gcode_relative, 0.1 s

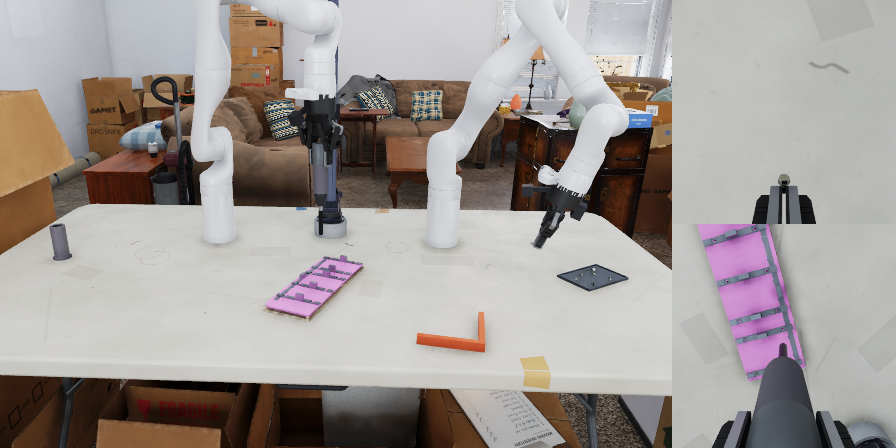R 295 -7 308, -1 0 -100, -61 -80 1, 38. L 319 530 115, -14 -29 -95, -95 31 4, 2. Camera 1581 91 585, -94 -4 -33, -5 100 0

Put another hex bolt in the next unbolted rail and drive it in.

T1 G91 G1 X0.0 Y0.0 Z0.0 A0.0 B0.0 C0.0 S28.1
T2 G91 G1 X0.8 Y-22.5 Z2.5 A-2.6 B0.6 C-0.6 S0.8
